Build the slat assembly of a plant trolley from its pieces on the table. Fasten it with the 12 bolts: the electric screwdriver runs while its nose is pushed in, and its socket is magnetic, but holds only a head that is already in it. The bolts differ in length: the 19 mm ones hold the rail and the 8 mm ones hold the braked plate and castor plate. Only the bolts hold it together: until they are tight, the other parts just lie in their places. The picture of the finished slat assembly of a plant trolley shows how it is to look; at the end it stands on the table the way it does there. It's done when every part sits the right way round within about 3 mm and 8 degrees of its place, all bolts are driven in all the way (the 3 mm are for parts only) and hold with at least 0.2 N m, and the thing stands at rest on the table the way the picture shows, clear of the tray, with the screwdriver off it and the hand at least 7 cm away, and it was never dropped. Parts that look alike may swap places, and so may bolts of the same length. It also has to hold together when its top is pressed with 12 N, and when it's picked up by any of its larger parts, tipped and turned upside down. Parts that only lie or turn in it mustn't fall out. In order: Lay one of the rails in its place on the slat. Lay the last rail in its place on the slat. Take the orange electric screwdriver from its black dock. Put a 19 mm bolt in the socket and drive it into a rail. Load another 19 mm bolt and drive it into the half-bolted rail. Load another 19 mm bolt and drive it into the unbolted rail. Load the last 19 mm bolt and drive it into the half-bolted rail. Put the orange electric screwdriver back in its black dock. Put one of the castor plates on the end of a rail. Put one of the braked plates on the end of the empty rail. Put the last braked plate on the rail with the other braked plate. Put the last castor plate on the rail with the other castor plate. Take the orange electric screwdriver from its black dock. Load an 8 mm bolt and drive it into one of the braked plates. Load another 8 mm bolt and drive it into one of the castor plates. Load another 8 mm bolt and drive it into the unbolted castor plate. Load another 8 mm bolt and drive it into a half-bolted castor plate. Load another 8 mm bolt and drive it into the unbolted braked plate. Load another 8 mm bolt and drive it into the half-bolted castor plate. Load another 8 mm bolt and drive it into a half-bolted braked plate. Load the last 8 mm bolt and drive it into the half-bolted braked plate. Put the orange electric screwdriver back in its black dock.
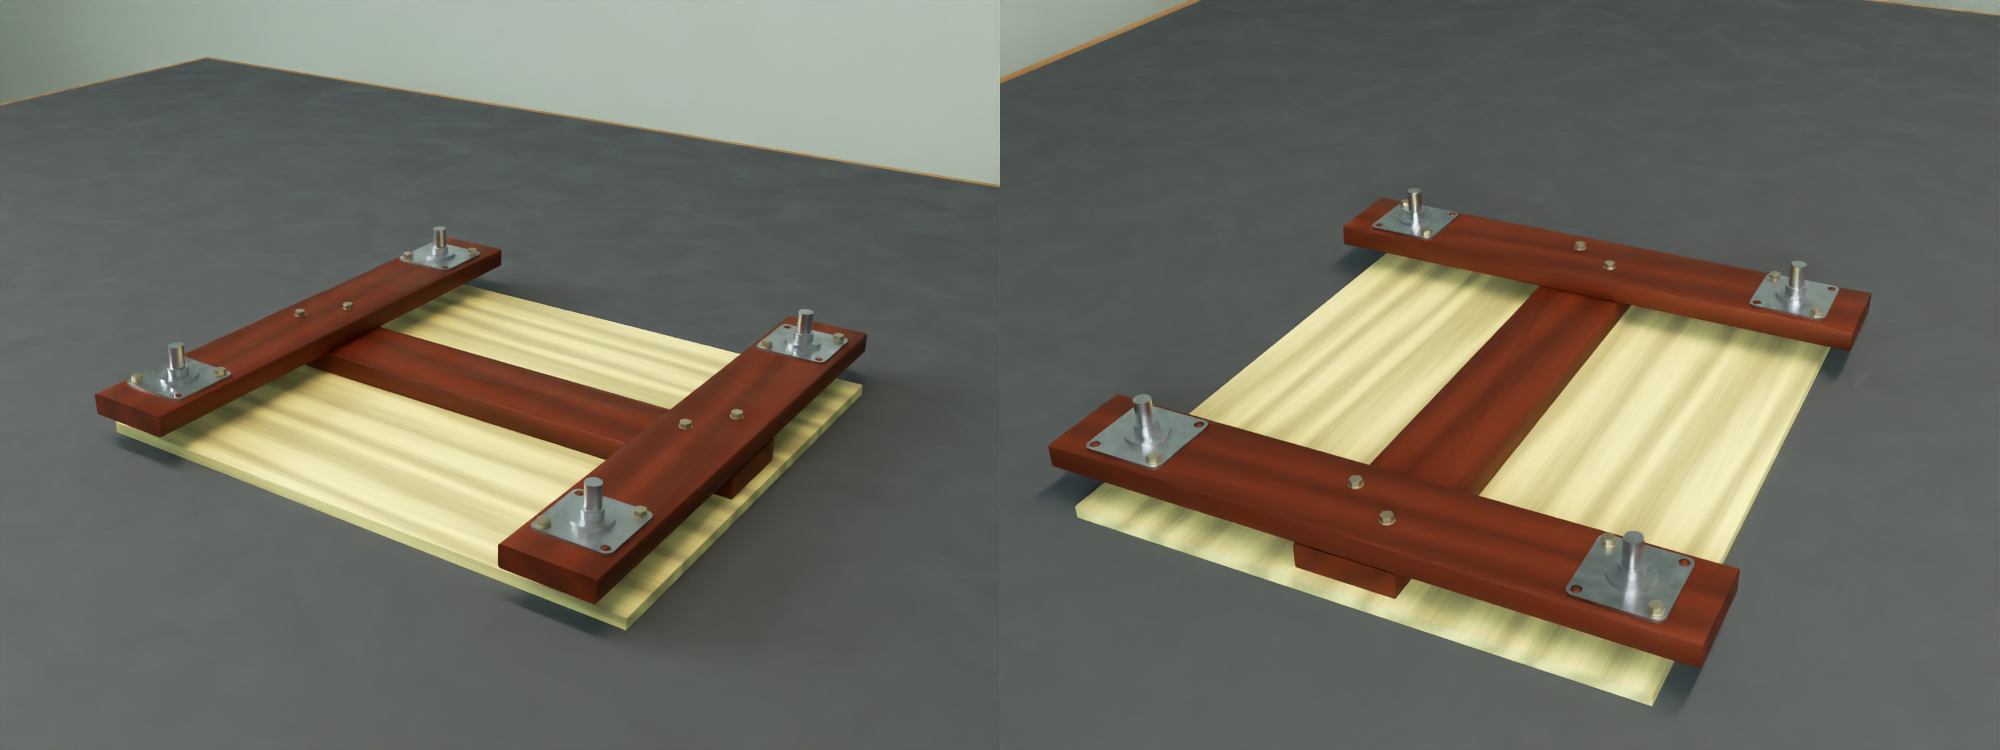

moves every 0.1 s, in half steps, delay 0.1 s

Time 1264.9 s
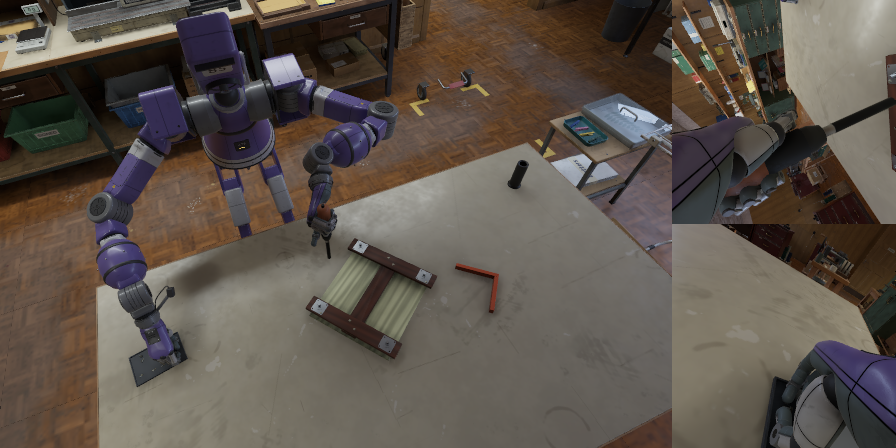C553 R371781349509600504534500406000t518536606i518558608m507543574r490540566e322717434 L494703394568533434572491569000t566404579i521470573m505474565r489475560e527693497

R497502499t499500500
Rt499502500i500497500
Rt500504500i501495500
hold
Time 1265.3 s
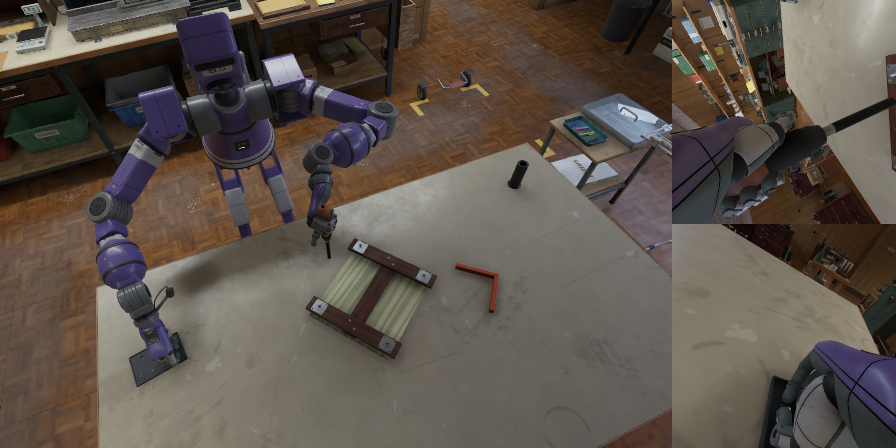C553 R370781349509600504533500406000t517536606i518558608m507543574r490540566e322717434 L494703394568533434572491569000t566404579i521470573m505474565r489475560e527693497

Rt500503500i500495500
Rt500503500i500497500
Rt500503500i500500501
Rt500500499i500499499
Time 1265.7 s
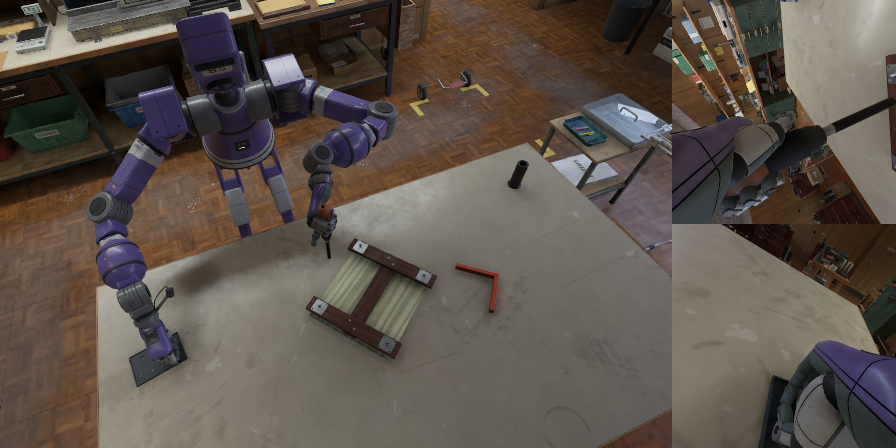C553 R370781349509600504533500406000t518540606i519553608m507543574r490540566e322717434 L494703394568533434572491569000t566404579i521470573m505474565r489475560e527693497

Rt501502497i501496497m500500497r500500497
Rt501503497
R500502500m500500497r500500497e515542515
Rm500500497r500500497
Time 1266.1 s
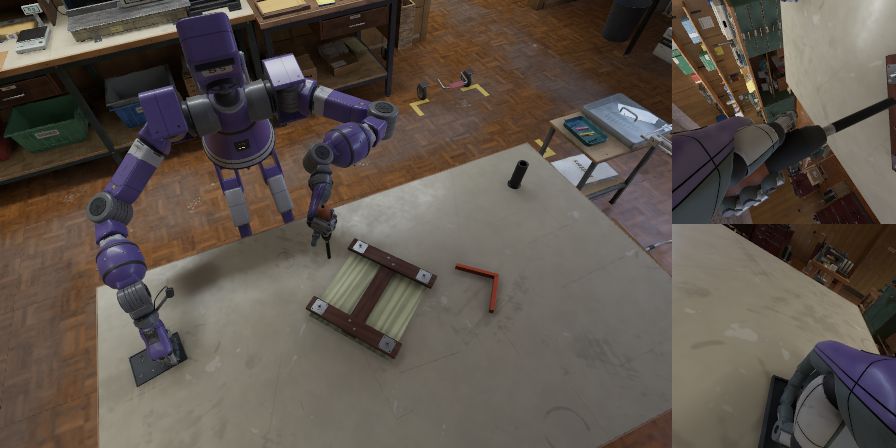C553 R370781349509600504533500406000t518539605i519552607m507543572r490540564e322717434 L494703394568533434572491569000t566404579i521470573m505474565r489475560e527693497

Rm500500497r500500497
Rm500500497r500500497
R499498498t500503499m500500497r500500497
R499492498m500500497
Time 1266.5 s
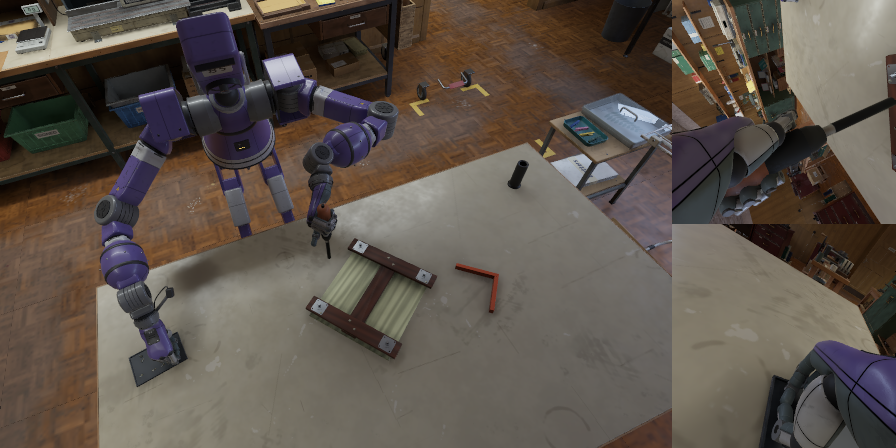C553 R370781349509599504534500406000t518539605i519552607m507543569r490540561e324722436 L494703394567533434572491569000t566404579i521470573m505474565r489475560e527693497

R500486500m500500497r500501498
R500482500i500497499m500501498
R500478500r500501499
R500474500r500502499
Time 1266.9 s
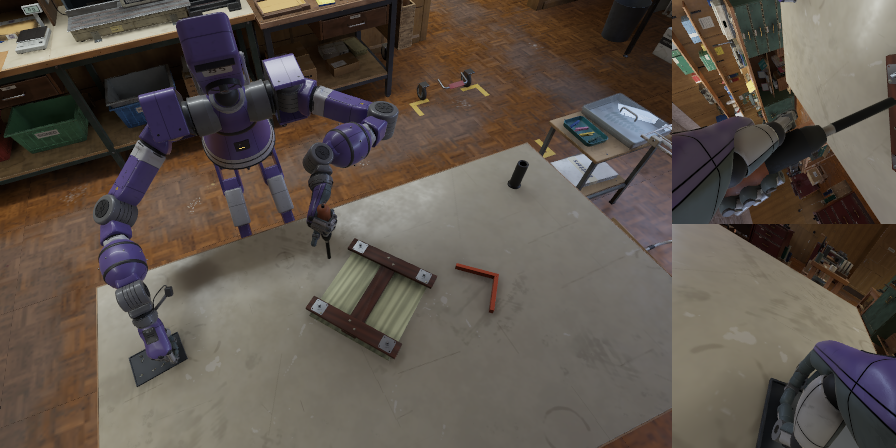C553 R370779349509600504533500406000t518539606i519552607m507544565r490541558e323722436 L494703394568533434572491569000t566404579i521470573m505474565r489475560e527693497

R500478500
R503484501
R502490499
hold
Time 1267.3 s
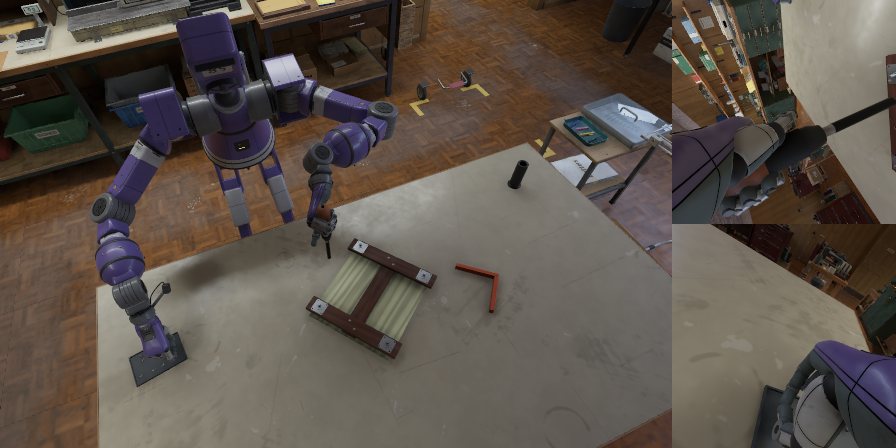C553 R370775349509600504533500406000t518539606i519552608m507544564r490543557e322720436 L494703394568533434572491569000t566404579i521470573m505474565r489475560e527694497

R498500501i501497498
hold
hold
hold
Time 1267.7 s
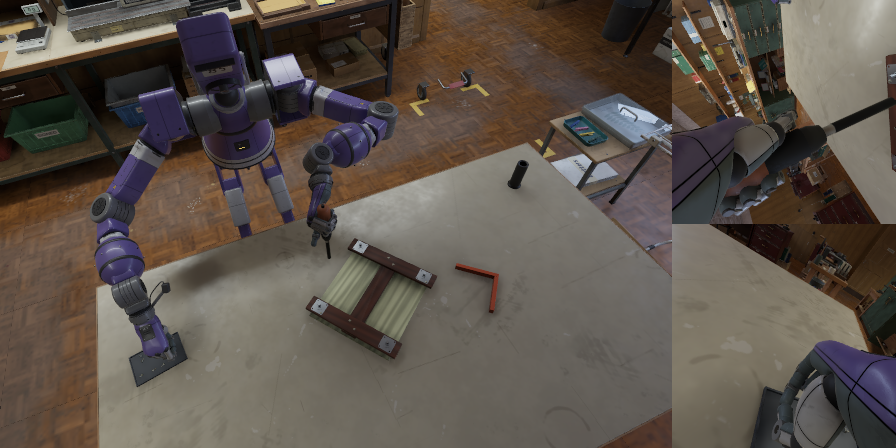C553 R370774349509600504533500406000t518539606i519552608m507544564r490543557e322720435 L494703394568533434572491569000t566404579i521470573m505474565r489475560e527694497

hold
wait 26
R500498500
R500490500 L497498499
R500478500 L495498496502502504500
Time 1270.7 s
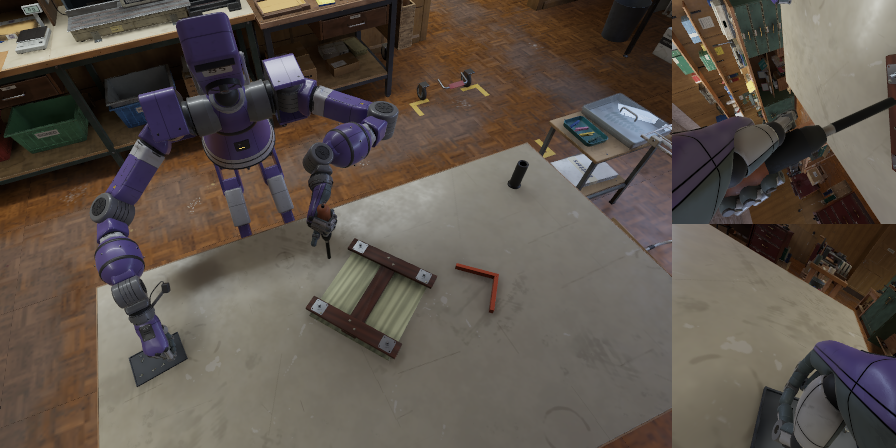C553 R370774349509600504533501406000t518539606i520552608m507544564r490543557e322720435 L494703394568533434572491569000t566404579i521470573m505474565r489475560e527694497

R505460506498494501500 L495498496
R515446512496484502500 L494498497504502503500
R528446519495474503500 L492498493505504504500
R535450524493468504500 L490498489504506507500
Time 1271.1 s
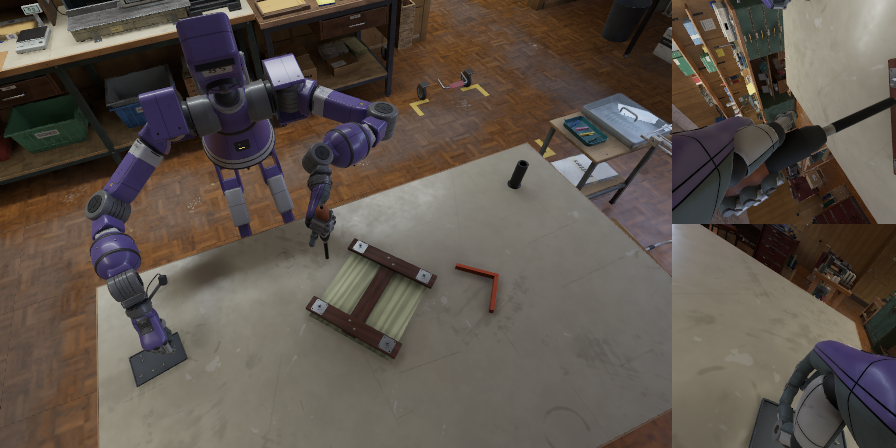C553 R373765351508600502541499409000t518539606i520552608m507544564r490543557e320717435 L492703393566536434573491568000t566404579i521470573m505474565r489475560e527693496

R539458527494464505500 L487500489504506507500
R543456530494462505500 L485500488506508508500
R543460530493462504500 L484500483506510508500
R540462529493464504500 L484498482507510510500
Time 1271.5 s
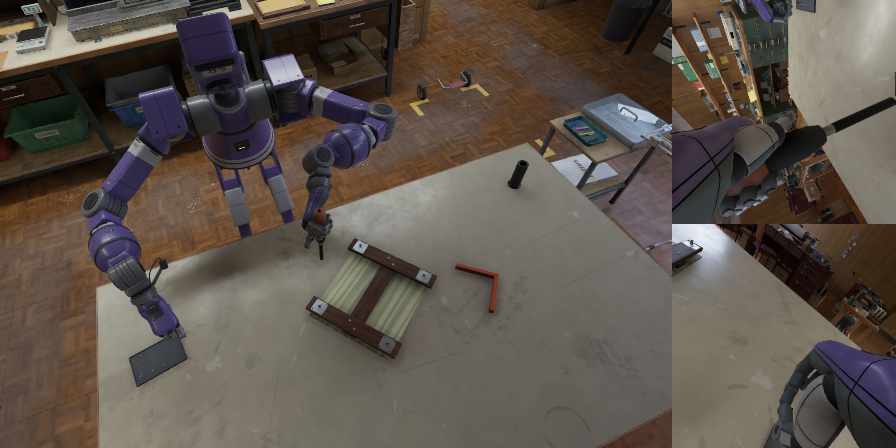C553 R381755356504600499563496423000t518539606i520552608m507544564r490543557e319714435 L490703390560541432577493564000t566404579i521470573m505474565r489475560e526693494

R539464527495464503500t501503499i500496498 L481498481508510511500
R540466524494462501500 L478498480508512511500
R539472527492462502500 L477500478508512511500
R539476527492462502500 L478498475508510511500
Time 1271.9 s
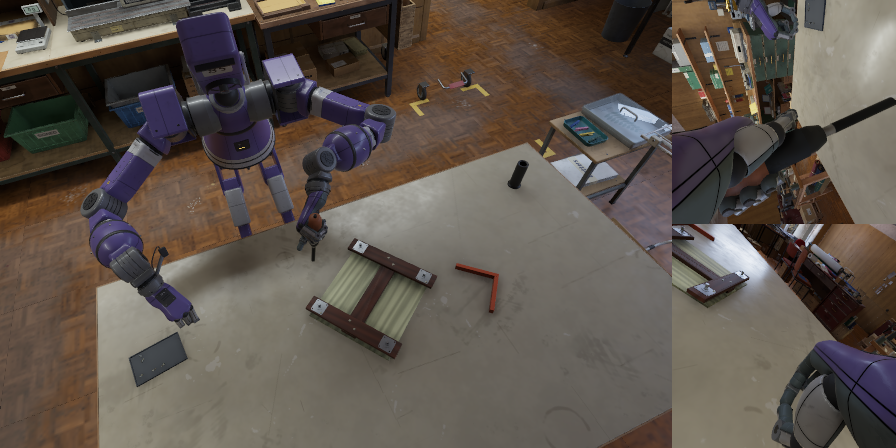C553 R388749361503600495580495440000t518539606i519552608m507544564r490543557e320713433 L486704386553548430581495558000t566404579i521470573m505474565r489475560e524691490

R537480528494464501500 L477498478508512511500
R536482531493464499500 L480500479508512511500
R536486531491464500500 L480500479508512511500
R539490527493462499500 L477500478508510511500
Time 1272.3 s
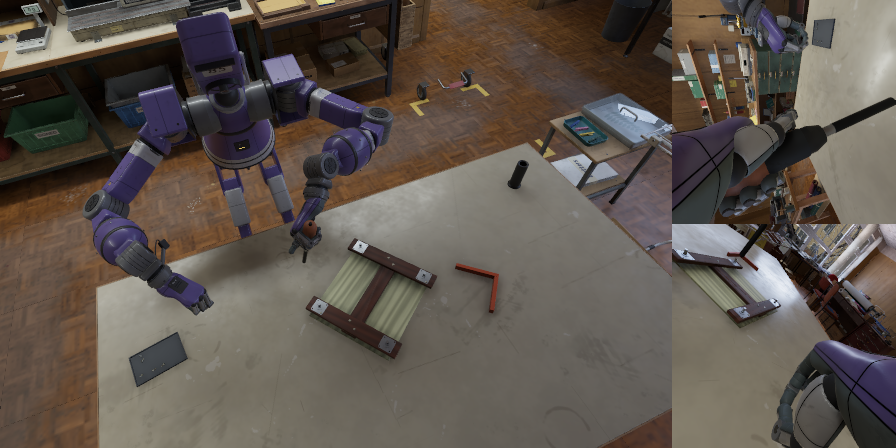C553 R398744368504599489594492468000t518539606i519552608m507544564r490543557e322713431 L480704380542557429587499550000t566404579i521470573m505474565r489475560e522690486

R539494527492462497500 L476500476508512511500
R536498526492464497500t500503499e514502493 L479500477508512511500
R538498530491464496500 L479498477508512511500
R535496529491464496500 L477500478508510511500
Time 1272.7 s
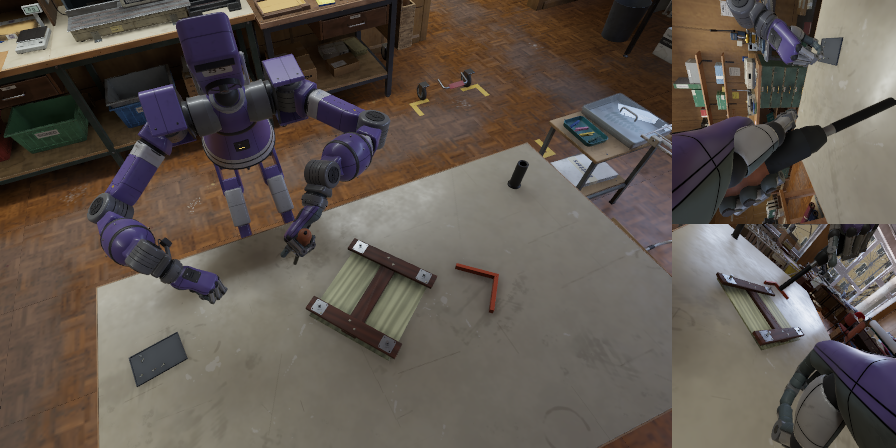C553 R406743374509598484599490496000t518539606i519552608m507544564r490543557e326714429 L475705375531564429590504542000t566404579i521470573m505474565r489475560e519689481

R535498529490464494500 L478500480508510511500
R535498527488466490500 L479500482508510511500
R535500527489466488500 L482500482507510510500e482494478
R536498526488468486500 L484500483506510508500
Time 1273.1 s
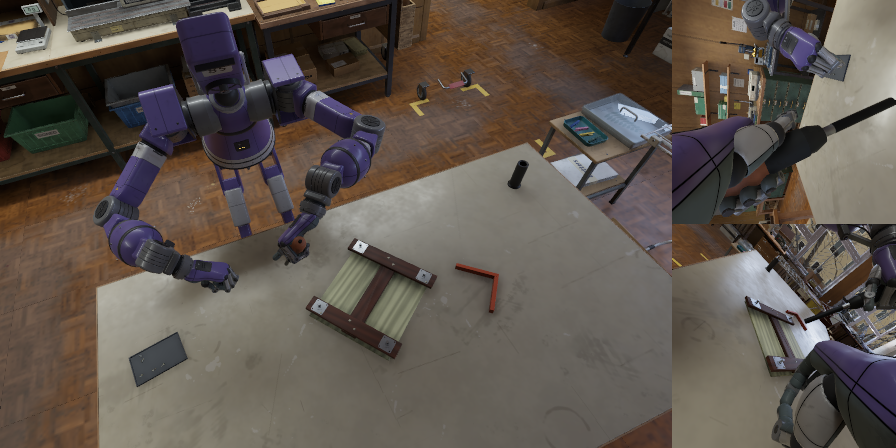C553 R414742379519596480596485523000t518539606i519552608m507544564r490543557e329716428 L470705371520570431593509536000t566404579i521470573m505474565r489475560e515689475

R535498524487468484500i501496497 L484500483506508508500
R534498525488470481500 L484504486506508508500
R530498523487472480500 L485500488506506508500
R530498523486472478500 L484500490505506506500
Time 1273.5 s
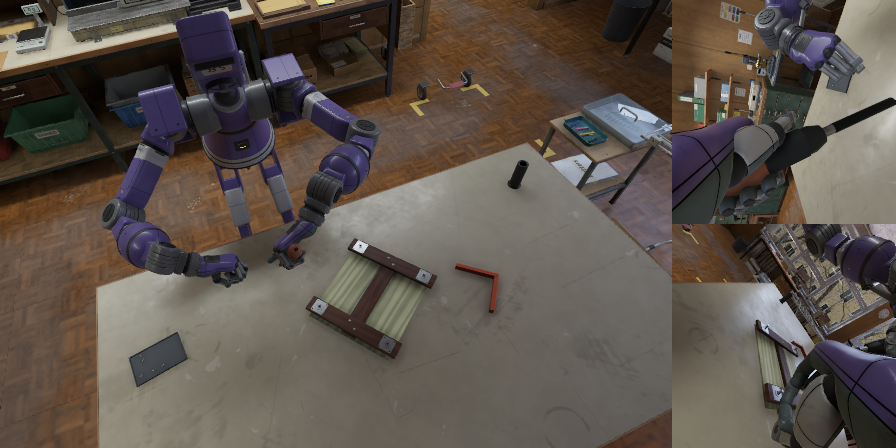C553 R421741384534591478587479544000t518539606i519552608m507544564r490543557e333719429 L467706368513573433594512531000t566404579i521470573m505474565r489475560e511689471

R526498520487474475500 L485502492505506504500
R526500520487474475500 L484506495505504504500
R526498520487474475500 L486506499503504505500
R528496524487474475500 L485508501
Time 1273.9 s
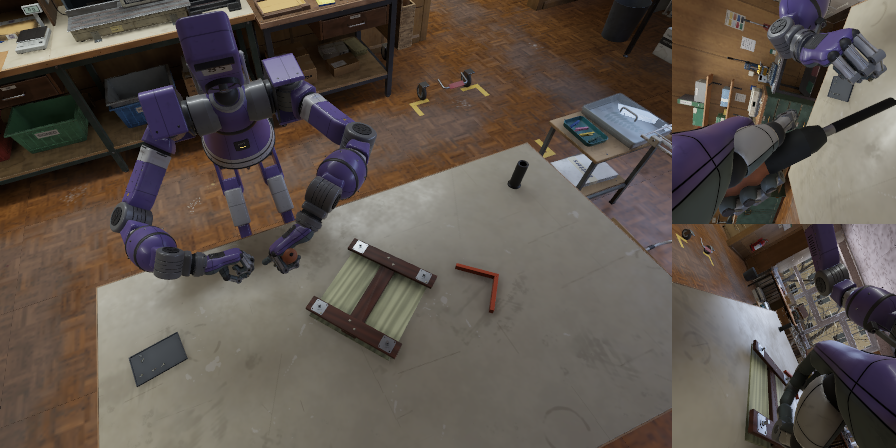C553 R428741389553582478572470563000t518539606i519552608m507544564r490543557e336725431 L463707366507576435595515528000t566404579i521470573m505474565r489475560e508690468

R527498522488476477500 L487510505504502503500
R526498520486478478500 L486510507
R523498517489480479500 L488508507
R520500517491482482500 L490508507
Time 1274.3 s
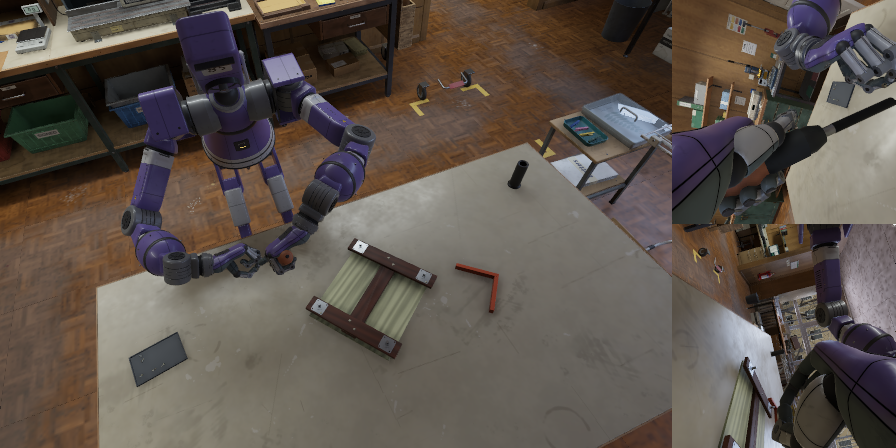C553 R436740394572567482551466579000t518539606i519552608m507544564r490543557e341730432 L460709367504577436595516526000t566404579i521470573m505474565r489475560e507692468

R517500511493486486500 L492504506
R513500507494488489500 L494502505
R509502504496492493500 L496502505
R506500503498496496500 L497502504
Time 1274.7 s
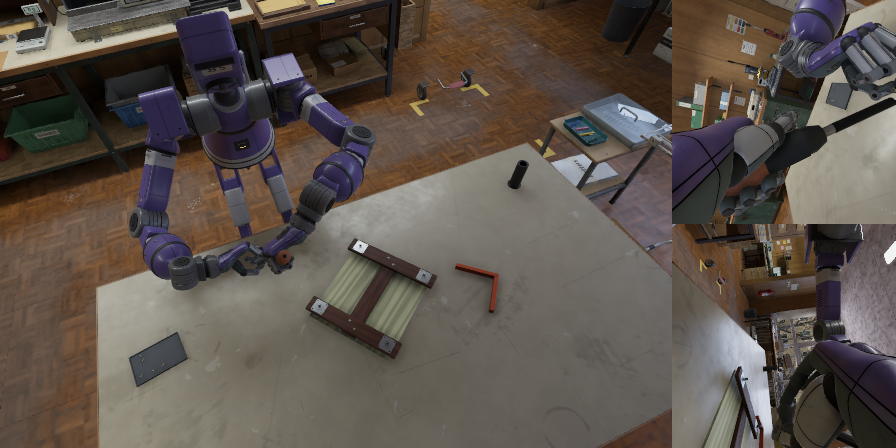C553 R439739396580558487539465585000t518539606i519552608m507544564r490543557e345732432 L458711368505577436595516526000t566404579i521470573m505474565r489475560e507692468

R504500503497498499500
L498500501
hold
hold
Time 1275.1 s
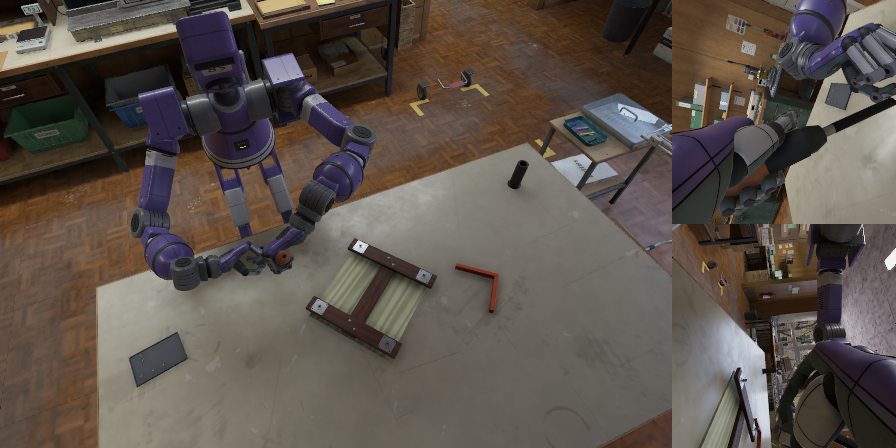C553 R440739397581557488537466586000t518539606i519552608m507544564r490543557e346732432 L458711368504577436595516526000t566404579i521470573m505474565r489475560e508693468

hold
hold
hold
hold
hold
Rt500502499
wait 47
R504498500
R512496498
R518494495
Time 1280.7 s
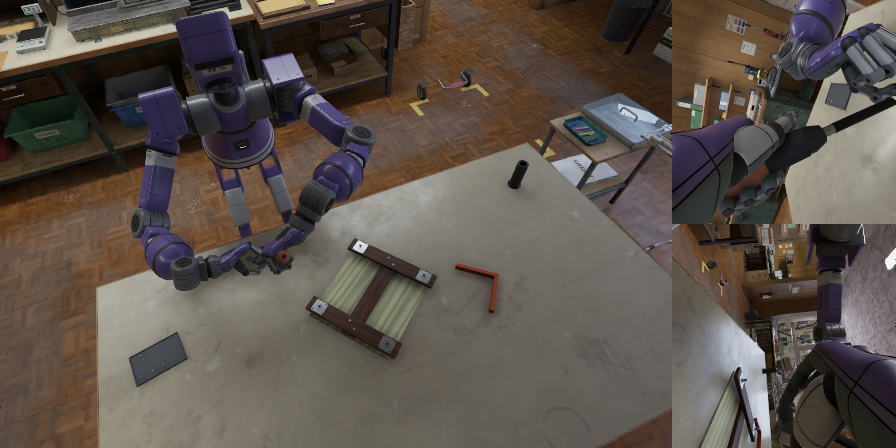C553 R441739396581557488538466586000t518539606i519552608m507544564r490543557e347732432 L458711368504577436595516526000t566404579i521470573m505474565r489475560e508693468

R515494494
R511494494
R505492497
R504492498
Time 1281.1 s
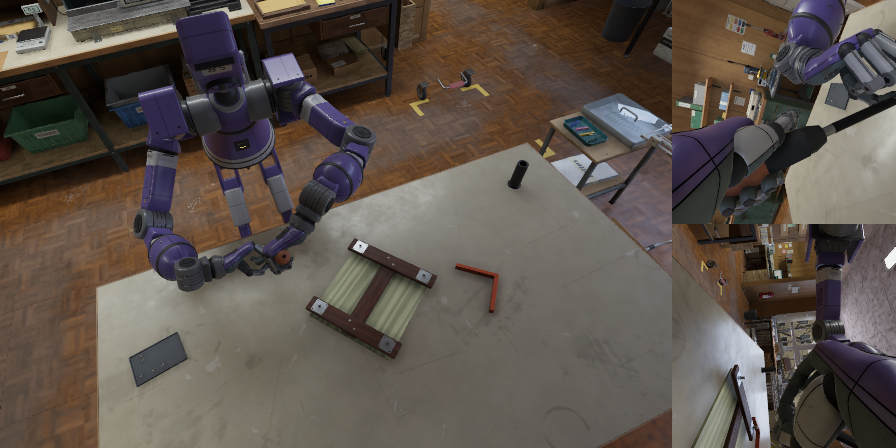C553 R443738395581558488537466586000t518539606i519552608m507544564r490543557e350732431 L458711368504577436595516526000t566404579i521470573m505474565r489475560e508693468

hold
R501496497
Re497496495
R500496500t499502499
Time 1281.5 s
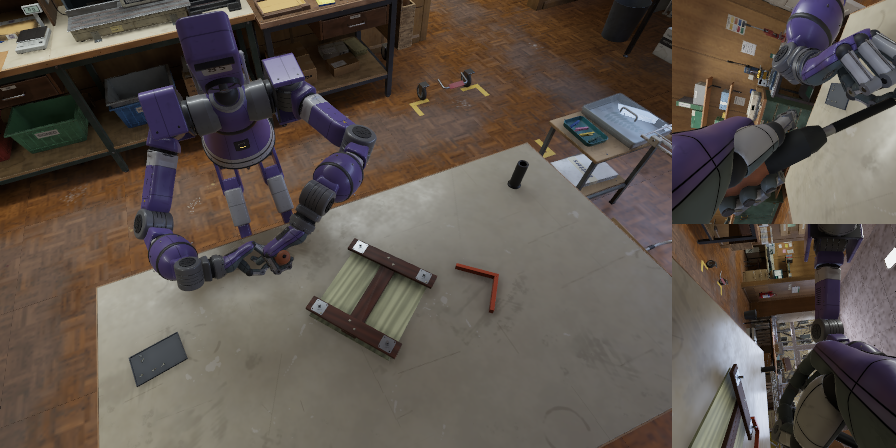C553 R444737395581558488538466586000t518539606i519552608m507544564r490543557e350731430 L458711368504577436595516526000t566404579i521470573m505474565r489475560e508693468

hold
Ri501496497
hold
hold
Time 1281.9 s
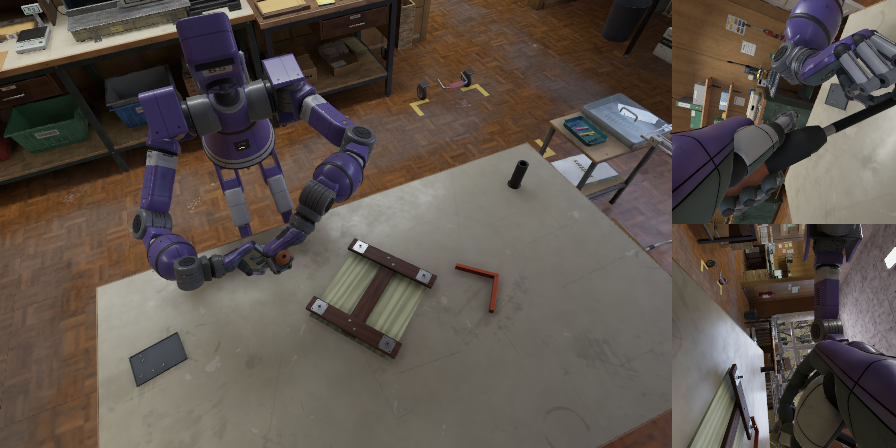C553 R444736395581558487538466586000t518539606i519552608m507544564r490543557e349731430 L458711368504577436595516526000t566404579i521470573m505474565r489475560e508693468

hold
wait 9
R500502500
hold
R499502503
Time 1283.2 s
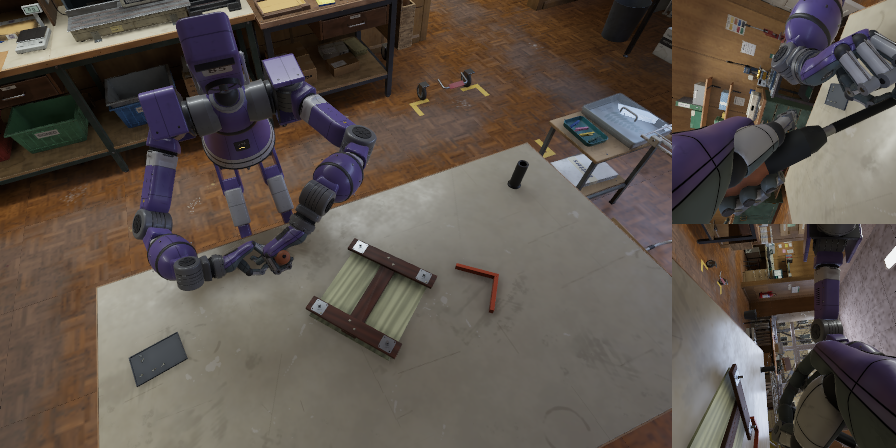C553 R444737395581557487538466586000t518539606i520552608m507544564r490543557e350731430 L458711368504577437595516526000t566404579i521470573m505474565r489475560e508693468

hold
R500500500
R501498497
hold
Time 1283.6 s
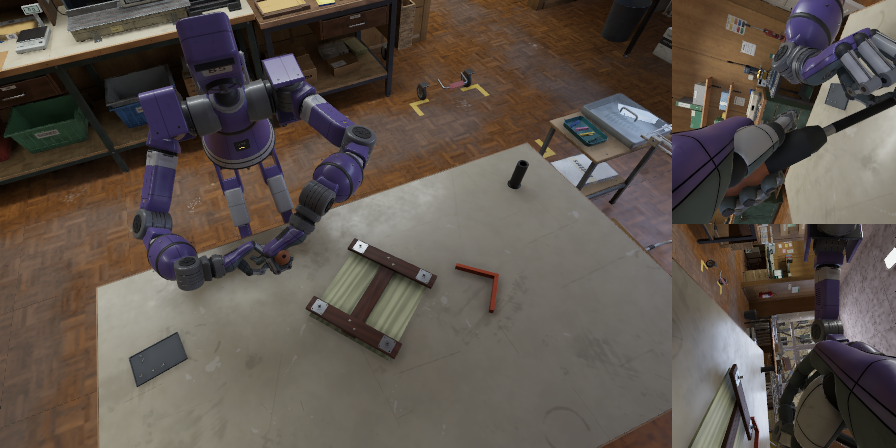C553 R444737395581557487538466586000t517539606i520552608m507544564r490543557e349731430 L458711368504577436595516526000t566404579i521470573m505474565r489475560e508693468

R502496499
hold
Rt500502500
hold
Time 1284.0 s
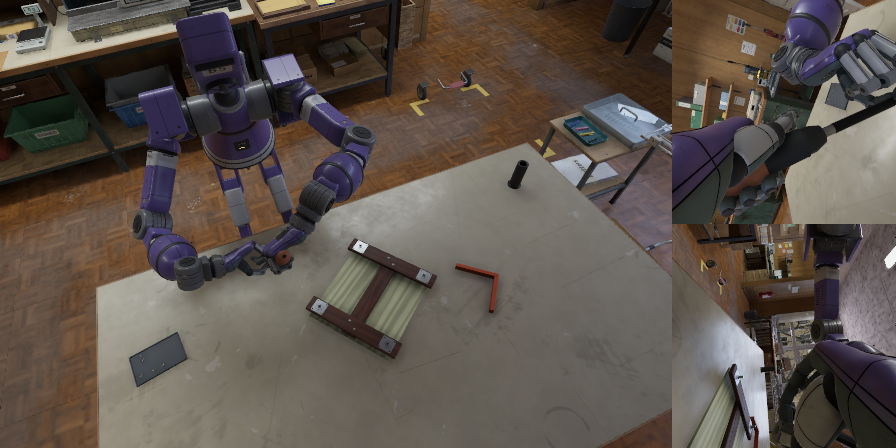C553 R444736395581558488538466586000t517539606i520552608m507544564r490543557e350731430 L458711368504577436595516526000t566404579i521470573m505474565r489475560e508693468

hold
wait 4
Rt500502499
hold
hold
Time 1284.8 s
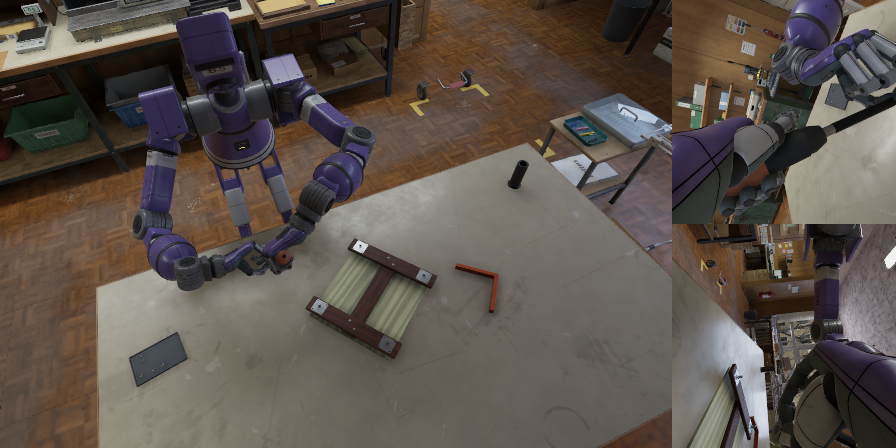C553 R444736395581557487538466586000t518539606i520552608m507544564r490543557e350731430 L458711368504577436595516526000t566404579i521470573m505474565r489475560e508693468

hold
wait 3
R498502501
hold
R499502503t500503499
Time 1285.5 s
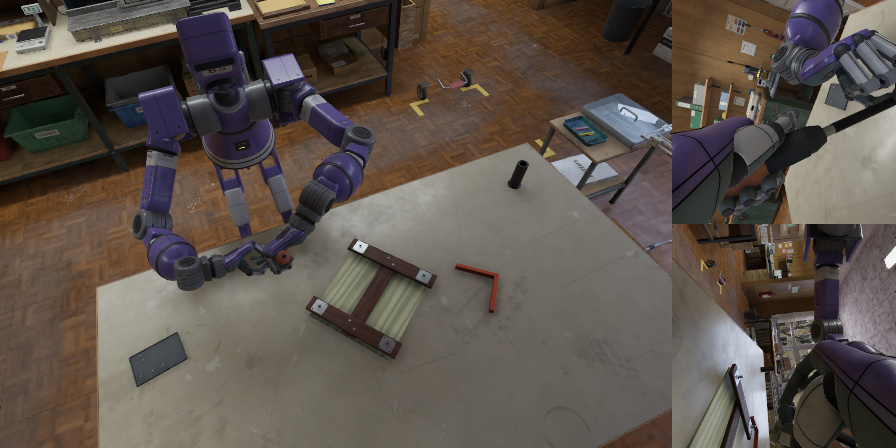C553 R444736395581557487538466586000t518539606i520552608m507544564r490543557e350731430 L458711368504577437595516526000t566404579i521470573m505474565r489475560e508693468

hold
R500502500
hold
R502498499
hold
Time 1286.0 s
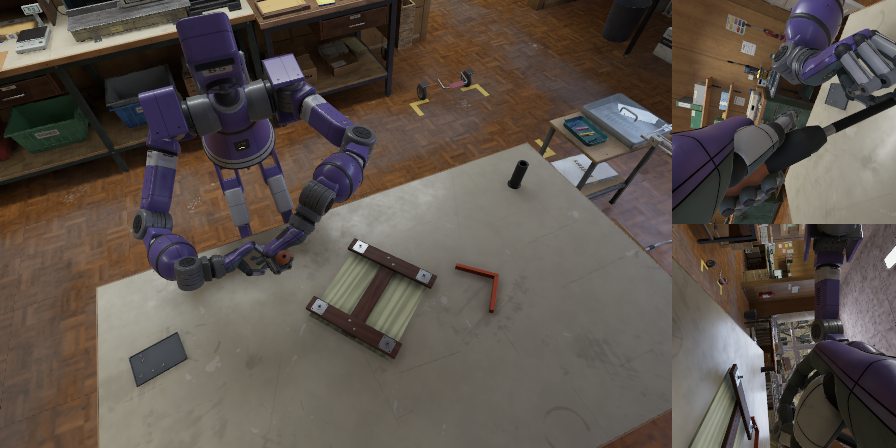C553 R444737395581557487538466586000t518539606i520552608m507544564r490543557e350731430 L458711368504577436595516526000t566404579i521470573m505474565r489475560e508693468

R500498500
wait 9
R500498500
R502498499
hold
